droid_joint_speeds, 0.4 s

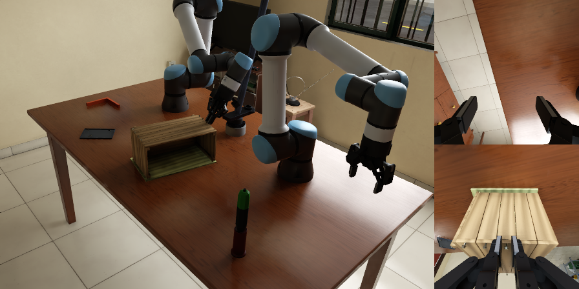R joints 69 11 111 125 121 80, 237 76 937, 49 -13 -86, 22 98 -2, 14. L joints -78 -10 112 102 90 -90, 275 794 1021, -1 -1 -100, -21 -98 1, 84. Camera 1223 1163 1638, -60 -63 -49, -74 67 4

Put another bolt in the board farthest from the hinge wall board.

[0.00, -0.02, -0.02, -0.03, 0.00, 0.00, 0.83, 0.00, 0.00, 0.00, 0.00, 0.00, 0.00, 0.02]
